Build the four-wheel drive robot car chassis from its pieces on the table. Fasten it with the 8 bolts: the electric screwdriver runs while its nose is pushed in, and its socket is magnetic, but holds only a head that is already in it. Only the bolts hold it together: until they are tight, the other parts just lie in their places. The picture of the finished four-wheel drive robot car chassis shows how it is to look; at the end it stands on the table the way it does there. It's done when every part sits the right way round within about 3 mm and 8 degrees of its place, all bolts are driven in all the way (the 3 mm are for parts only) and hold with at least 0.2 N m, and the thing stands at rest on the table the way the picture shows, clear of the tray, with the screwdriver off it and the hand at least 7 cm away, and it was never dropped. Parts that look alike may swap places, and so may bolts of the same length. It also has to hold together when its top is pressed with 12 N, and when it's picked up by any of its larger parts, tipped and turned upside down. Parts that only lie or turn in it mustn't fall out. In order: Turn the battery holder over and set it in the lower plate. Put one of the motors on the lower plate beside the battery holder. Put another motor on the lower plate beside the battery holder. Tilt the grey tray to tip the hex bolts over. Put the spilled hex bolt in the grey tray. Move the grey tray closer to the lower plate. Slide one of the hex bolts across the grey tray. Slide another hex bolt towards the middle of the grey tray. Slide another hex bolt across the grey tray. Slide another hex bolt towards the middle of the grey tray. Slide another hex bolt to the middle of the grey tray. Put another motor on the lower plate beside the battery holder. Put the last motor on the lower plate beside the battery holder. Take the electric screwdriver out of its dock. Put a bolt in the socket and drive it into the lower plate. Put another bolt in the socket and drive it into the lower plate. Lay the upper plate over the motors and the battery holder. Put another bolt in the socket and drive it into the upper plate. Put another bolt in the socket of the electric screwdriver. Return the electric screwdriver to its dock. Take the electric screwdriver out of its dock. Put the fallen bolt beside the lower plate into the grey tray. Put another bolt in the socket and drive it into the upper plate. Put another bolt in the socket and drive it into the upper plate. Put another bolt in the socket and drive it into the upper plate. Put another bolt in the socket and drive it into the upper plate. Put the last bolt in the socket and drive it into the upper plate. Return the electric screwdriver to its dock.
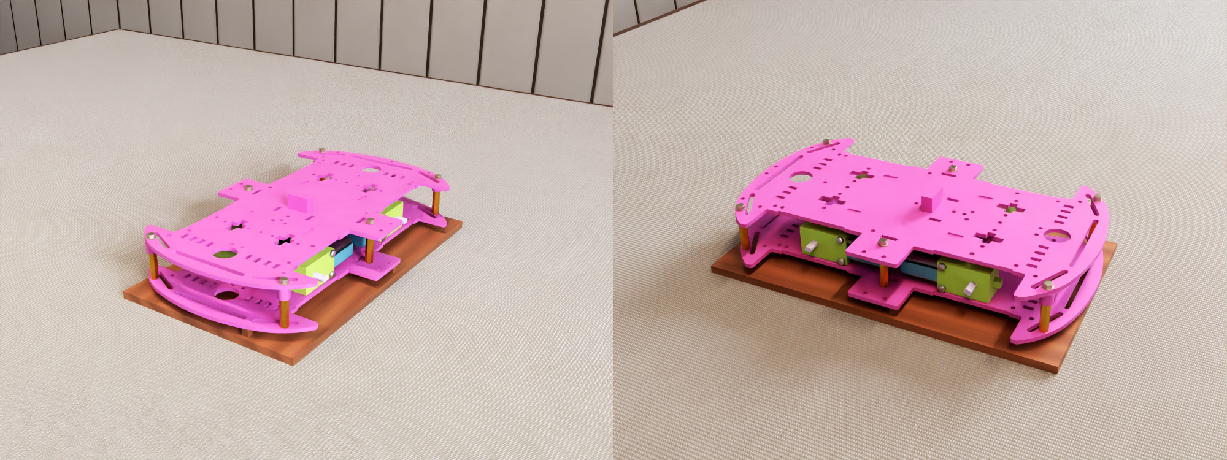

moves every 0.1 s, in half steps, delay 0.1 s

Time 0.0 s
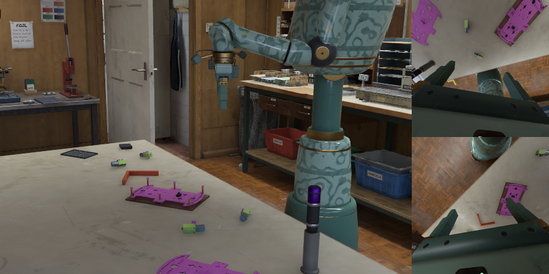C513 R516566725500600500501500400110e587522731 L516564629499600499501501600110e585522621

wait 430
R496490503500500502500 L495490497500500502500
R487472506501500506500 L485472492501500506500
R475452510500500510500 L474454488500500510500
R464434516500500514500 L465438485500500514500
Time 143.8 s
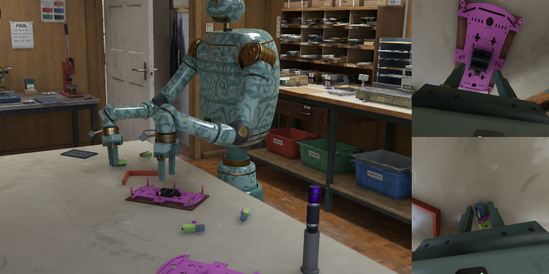C513 R403653773510597478445524580034e450597837 L469636677499600499539501592066e532602704

hold
hold
hold
hold
R500488500
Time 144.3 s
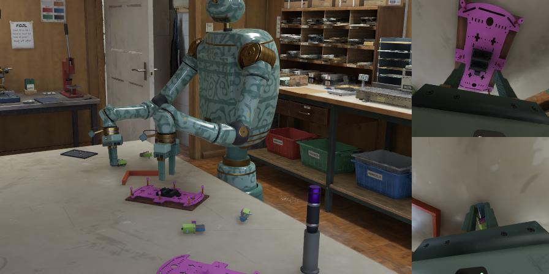C513 R403653773510597478445524580019e450597837 L469636677499600499539501592066e532602704

R500472502
R502454502e500498502
R502444502
R502446500
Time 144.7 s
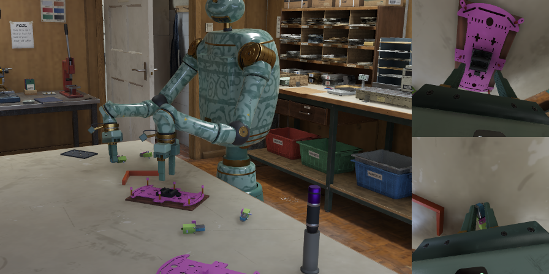C513 R403646773509597477445524580019e449597838 L469636677499600499539501592066e532602704

R500456500
R498472500
hold
hold
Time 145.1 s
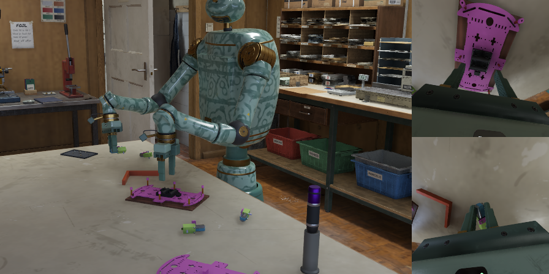C513 R403638773510597478445524580019e448596838 L469636677499600499539501592066e532602704

hold
hold
R502498500
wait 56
R508496497499506492500 L498496510501500506503
R521492489494518475500 L489490532505500519500
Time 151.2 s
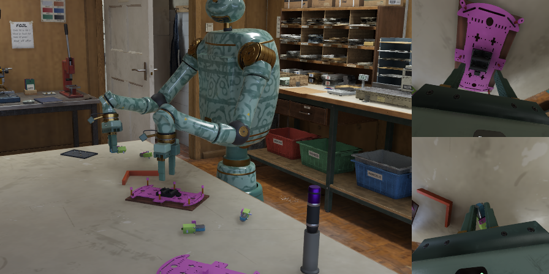C513 R404638773510597477446525581019e448596838 L469636677499600499539501592066e533602705

R531488481488526461500 L482484555511500533489
R537486478487530455500 L477478574517500544500e541532544
R541486476487532453500 L473474585518498552494
R541484476487532451500 L473470589518498554500
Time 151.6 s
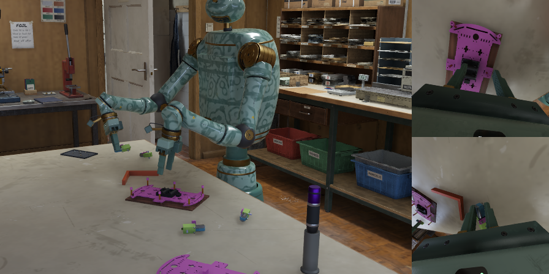C513 R411636768535586463479546586019e448596836 L464632693466594509537504593053e542609714

R541482476487534451500 L473468591518500554495e551530579
R538482474487534451500 L474466593521498556500
R538482474485532452500 L474466593521498556495e546518602
R538480474485532452500 L475466591519500556500
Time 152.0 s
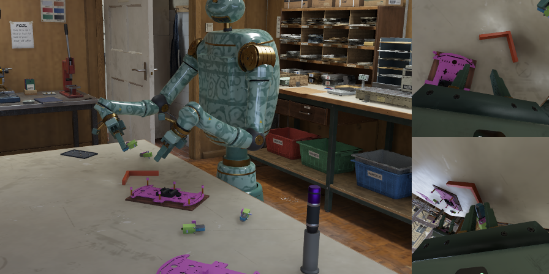C513 R420632762552564443521555581019e451598836 L458625713432570521534505594043e552614734

R535482474487534451500 L477464588519498556495
R533482475487534451500 L479462586519498556500e554492577
R533482475487532451500 L481460586519498556496e564490545
R533482475487532451500 L482462584518498554500e557490526
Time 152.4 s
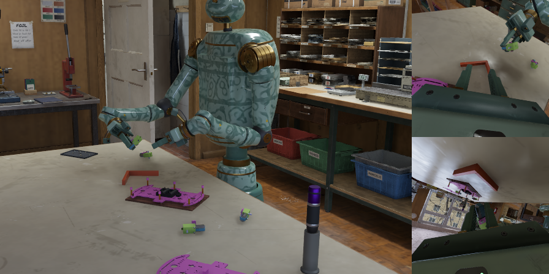C513 R426629757554541426555549567019e459604838 L453618730411538527531506595034e564613750

R531484475485534452500 L485470573517498546500
R529482475485534452500 L492480554511500533500
R527482478487534451500e575526490 L497488531507500519500
R525484478487532453500 L498494512
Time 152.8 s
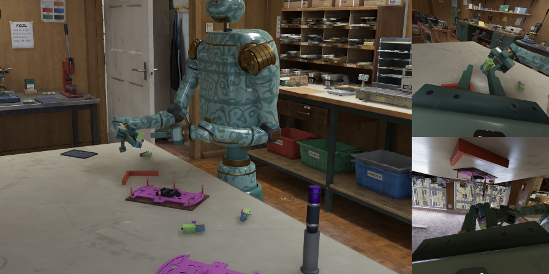C513 R434625751540510409588524541019e474610837 L450613744404506528528505596034e569612755

R523486478487530457500 L501498504501500504503
R518488483488526463500 L500500502
R513492492492518475500
R508496497496508488500 L500500500500500500495
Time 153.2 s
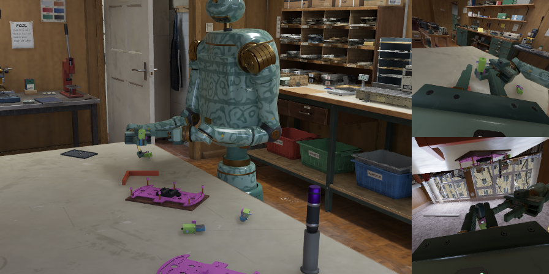C513 R438623748522494403598501522019e489613835 L450613745404505527528505596037e569611755

hold
hold
hold
hold
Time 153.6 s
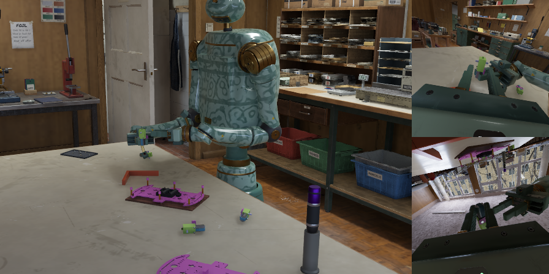C513 R438623748521493403598500521019e489613835 L450613745404505527528505596032e570611755

hold
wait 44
L489498506500500498500e491502493
L472500512501500496500e479506485
L464502516e473508480
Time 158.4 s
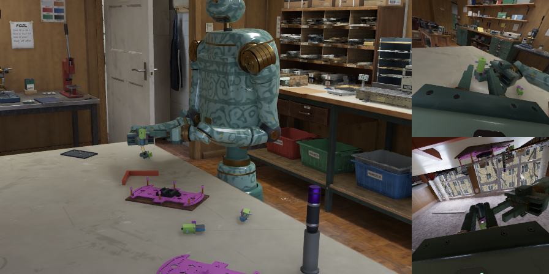C513 R438623748521493403598500521019e489613835 L447613746404506528528504596032e567612753

L462502514e472508476
L471500510
L481502507
L489502506
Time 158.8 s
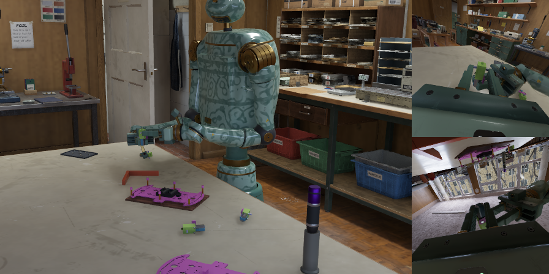C513 R438623748521493403598500521019e489613835 L440613749404506528528504596032e562613751

hold
hold
L502498500500500500468
hold
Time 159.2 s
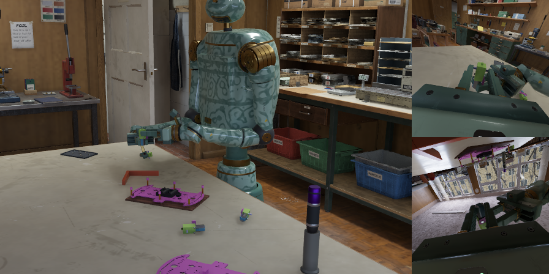C513 R438623748521493403598500521019e489613835 L440613749404506528528504596021e561613751

hold
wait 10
R500498500500500500519
hold
hold
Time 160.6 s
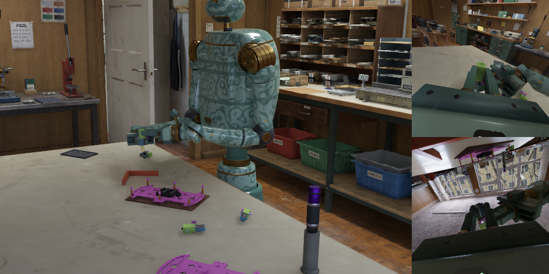C513 R438623748521493403598500521037e489613835 L440613749404506528528504596018e561613751

L500498500
R499500506
R497502519
R494504529
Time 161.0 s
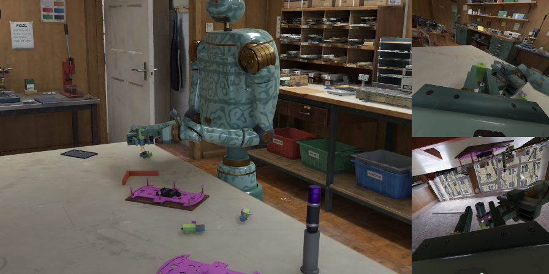C513 R438623749521493403598500521038e489613836 L440613749404506528528504596018e561613751

R492504538
R494502539
R495500531
R497500519
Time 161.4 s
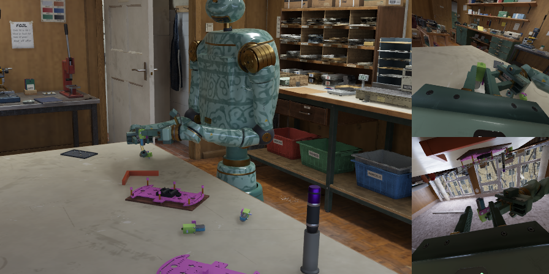C513 R436624758521493403598500521038e489614842 L440613749404506528528504596018e561613751

R499500508
hold
hold
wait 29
L500500498500500498500
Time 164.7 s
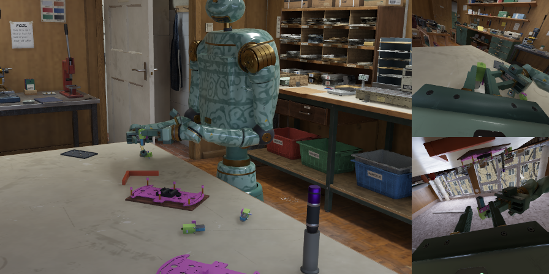C513 R436624758521493403598500521038e489614842 L440613749404507528528504596018e561613751

L501508480496502488500
L504518459492502477500
L506526436487502466500
L508532420483502456500
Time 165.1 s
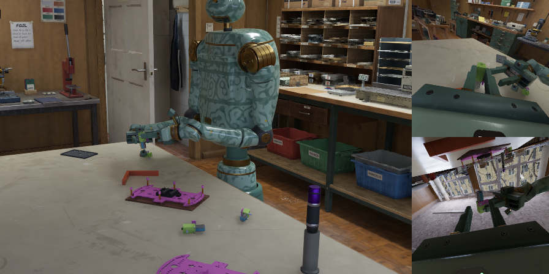C513 R436624758521493403598500521038e489614842 L440617740407523528530505595018e559614746

L510534409484500450500e459502431
R500500500 L512534407484500450500
L514534409482502450500
L514532409482502450500e444482413
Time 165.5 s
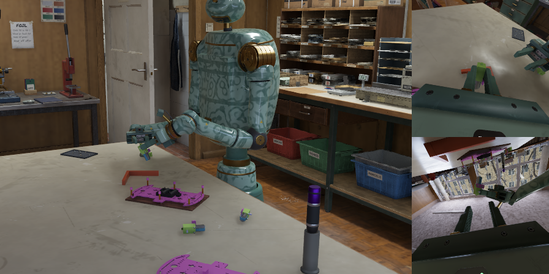C513 R436624758521493403598500521038e489614842 L444625717426563523533505594018e549613728

L512530407482502448500
L514528407482502448500
L516526408482502450500e439462432
L518526406482502450500
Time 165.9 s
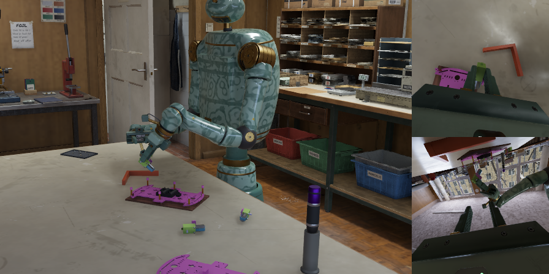C513 R436624758521493403598500521038e489614842 L446630699452587515536504593018e536606711

L518524406482502450500
L518522408482502450500
L518524416483502454500
L514528433486502462500
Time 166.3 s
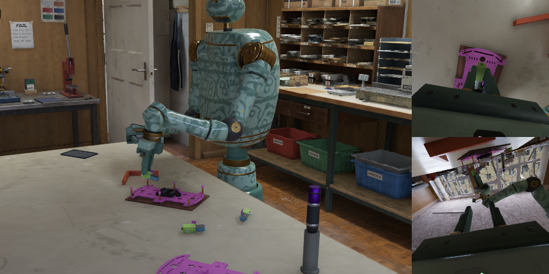C513 R436624758521493403598500521038e489614842 L451637677492600502539501592018e522595700

L508530458490500477500
L504530485495500493500
L502520500
L500508502
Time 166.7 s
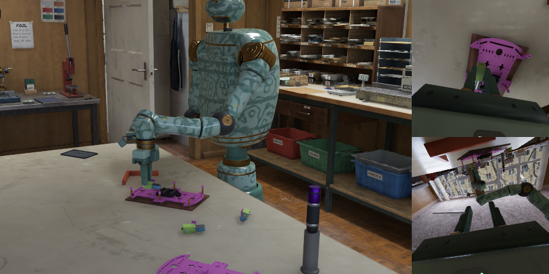C513 R436624758521493403598500521038e489614842 L451642673499600499539501592018e518592699

hold
hold
hold
hold
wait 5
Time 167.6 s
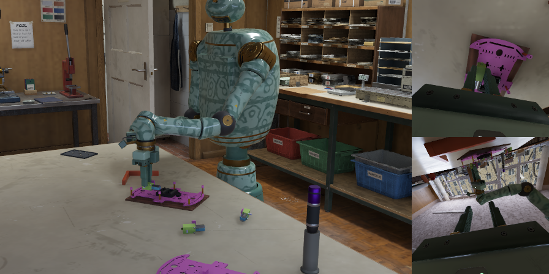C513 R436624758521493403598500521038e489614842 L451642673498600499539501592018e518592699

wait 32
L500504502497500505500
L500514502488500514500
L502518502482500517500
L504516501488502512500
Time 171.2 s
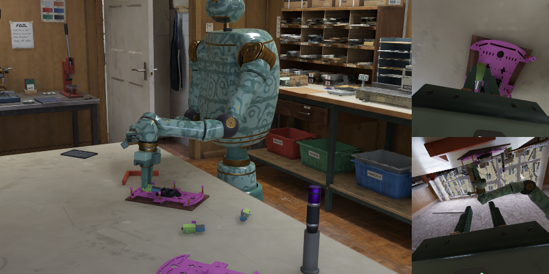C513 R436624758521493403598500521038e489614842 L451645673491599491538512592018e524595699

L502514502493502507500
L500510502497500505500
L502504500
L502504500
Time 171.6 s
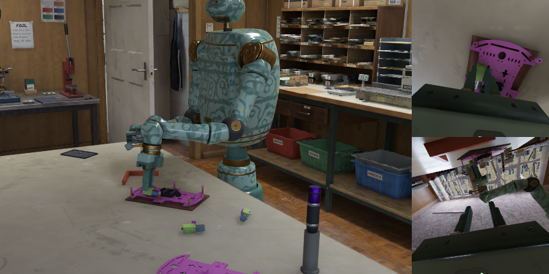C513 R436624758521493403598500521038e489614842 L452647674487598488538516591018e527597700

hold
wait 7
L502502502
hold
L502502502
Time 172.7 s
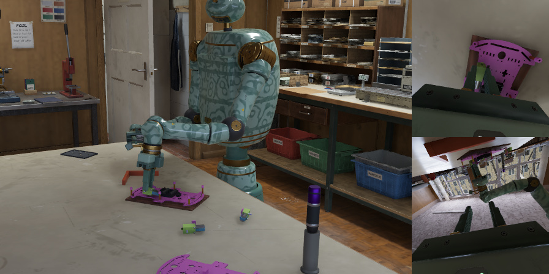C513 R436624758521493403598500521038e489614842 L452647674487598488538516591018e527597700

L503502504
L503502504
L503502504
hold
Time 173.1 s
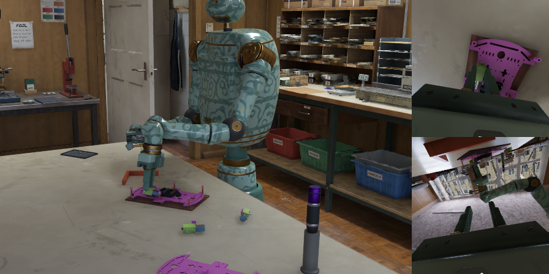C513 R436624758521493403598500521038e489614842 L452647674487598488538516591018e527597700

L503502504
L505502503
hold
L504502501
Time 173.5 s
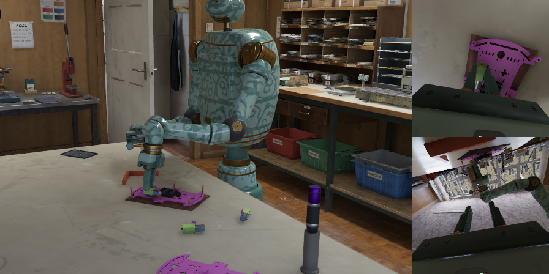C513 R436624758521493403598500521038e489614842 L452647674486598488538517591018e528598700

L506502501
hold
L504502501503500495500
L504502499507500493500
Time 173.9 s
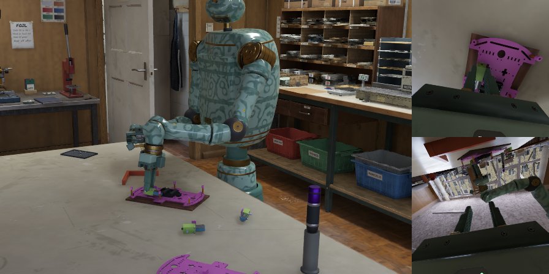C513 R436624758521493403598500521038e489614842 L453647674488599490539514591018e528598700

L502502498509500491500
L501502496508500489500
L499502496508500489500
L500500498508500489500
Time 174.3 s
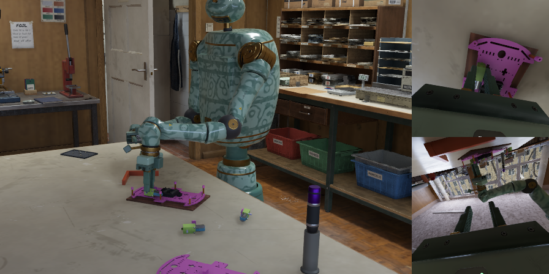C513 R436624758521493403598500521038e489614843 L453648673497600497540504592018e522594699

L500500500505500493500
L498500500502500498500
hold
L498500500500500500500
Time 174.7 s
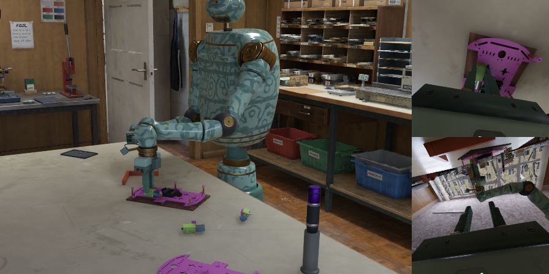C513 R436624758521493403598500521038e489614842 L453648673499600499540502592018e519593699

L498500500
hold
hold
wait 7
L498500500500500502514
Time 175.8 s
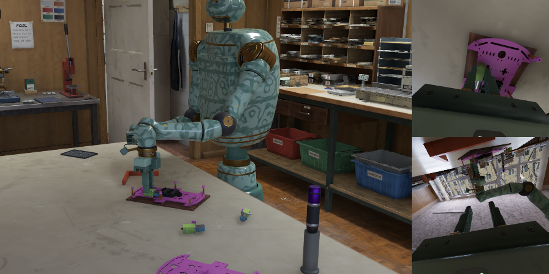C513 R436624758521493403598500521038e489614842 L452648673500600499540501592018e519593699

L498500500500500502510
L500496500
L502480500
L502466500
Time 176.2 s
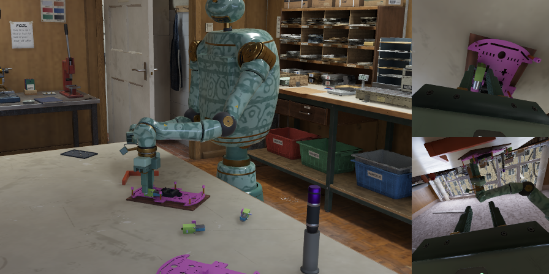C513 R436624758521493403598500521038e489614842 L452646673499600499540502592028e519593699

L500452500
L500446500
L500450500
L500460502
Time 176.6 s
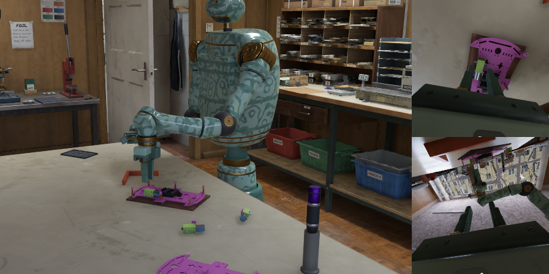C513 R436624758521493403598500521038e489614842 L452636673498600499540502592028e519592698

L500478502
L500492500
hold
hold
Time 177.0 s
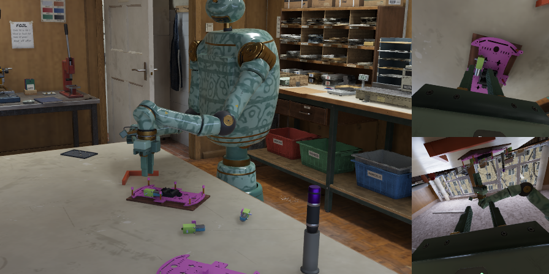C513 R436624758521493403598500521038e489614842 L452633673499600499540502592028e518591698

hold
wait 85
R501496506504498501503
R499484522514494510500
R498474543527488518494
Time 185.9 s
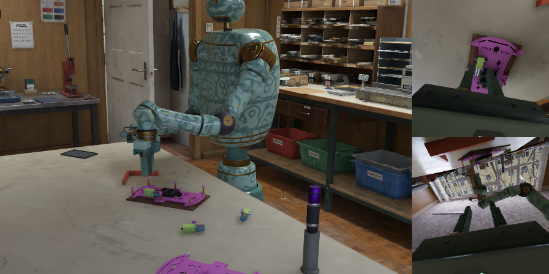C513 R436622762525502403597503525041e488614845 L452633673499600499540501592028e518591698

R495466561538482523500e456490571
R493466574545480528500
R492476580549478531500
R490492582549478531500
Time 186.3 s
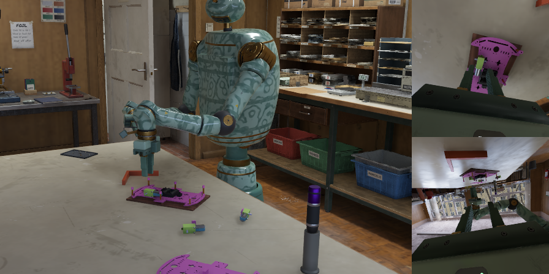C513 R434615778534541415590512541035e475609863 L452633673499600499540501592028e518591698

R491508584549476531500e432454571
R491522586549476531500
R490538591551478531500
R488552591551478529500e468460545
